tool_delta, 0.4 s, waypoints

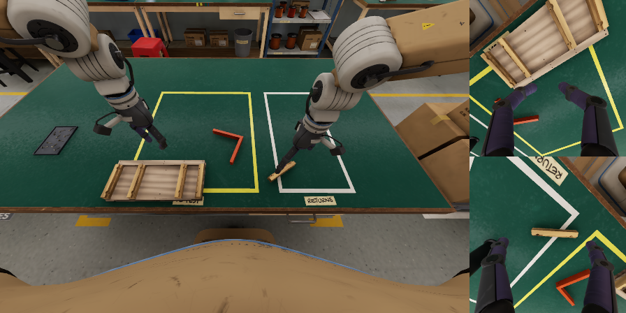R 193 419 264, 1 100 0, -81 0 -59, 126, tips 0 -75 147, 0 74 147. L -240 373 290, 0 100 0, -87 0 50, 35, tips 0 26 146, 0 -26 146. Base. Head 0 57. Camera 514, 0 84 54, 100 0 0

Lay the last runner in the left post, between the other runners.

R502497501500500500500t500499500i500500500 L498497499500500500501t500500500i500500500 B499515500
